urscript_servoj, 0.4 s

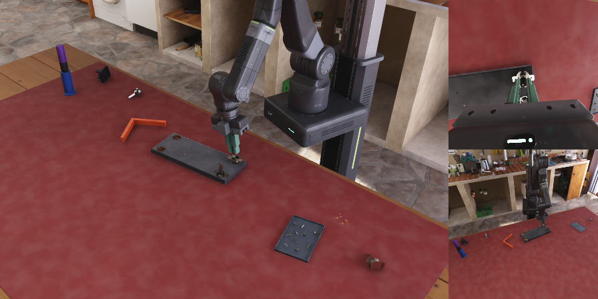R joints -18 40 105 17 37 -21, 433 94 66, -7 16 -99, -43 89 17, 12. Torso joints 438. Base. Camera 1085 1167 971, -40 -70 -59, -87 50 0
servoj([-0.3101, 0.6932, 1.8380, 0.2891, 0.6473, -0.3750])
rq_move(227)
set_torso([0.438])
set_base([0.000, 0.000, 0.0000])

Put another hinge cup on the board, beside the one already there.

servoj([-0.3091, 0.7000, 1.8367, 0.2917, 0.6417, -0.3792])
rq_move(255)
